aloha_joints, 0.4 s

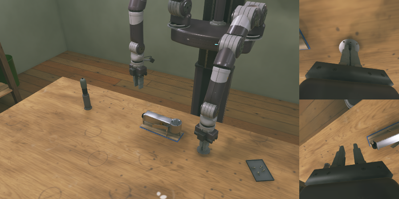R joints 19 41 37 100 -3 1 3, 353 -292 172, 0 0 -100, 32 95 0, 28. L joints -5 83 24 48 -1 24 -12, 505 152 31, 1 0 -100, 29 96 1, 7. Torso joints 886. Base. Camera 1330 327 861, -72 -40 -56, -48 88 -1
[-0.084, 1.454, 0.418, 0.844, -0.009, 0.418, -0.203, 0.07, 0.337, 0.719, 0.649, 1.751, -0.054, 0.021, 0.047, 0.30, 0.886, 0.000, 0.000, 0.000]

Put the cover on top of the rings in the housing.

[-0.124, 1.269, 0.483, 0.988, -0.004, 0.400, 0.049, 0.00, 0.338, 0.718, 0.650, 1.751, -0.056, 0.021, 0.048, 0.30, 0.886, 0.000, 0.000, 0.000]
